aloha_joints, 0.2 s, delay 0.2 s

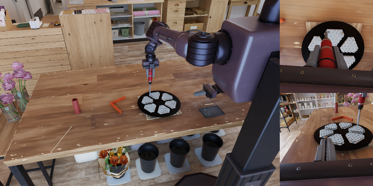R joints 40 31 -89 58 -9 57 -148, 450 -14 883, 0 99 -13, 100 0 0, 2. L joints 88 18 -126 42 -62 24 -59, 634 263 959, 0 0 -100, 0 -100 0, 29. Torso joints 874. Base. Camera -520 563 1644, 80 -16 -58, -20 -98 -1
[1.530, 0.322, -2.191, 0.740, -1.074, 0.424, -1.033, 0.27, 0.699, 0.549, -1.560, 1.014, -0.165, 0.996, -2.586, 0.02, 0.874, 0.000, 0.000, 0.000]

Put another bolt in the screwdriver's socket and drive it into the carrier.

[1.521, 0.312, -2.195, 0.727, -1.070, 0.425, -1.034, 0.00, 0.700, 0.548, -1.560, 1.014, -0.166, 0.996, -2.585, 0.00, 0.874, 0.000, 0.000, 0.000]
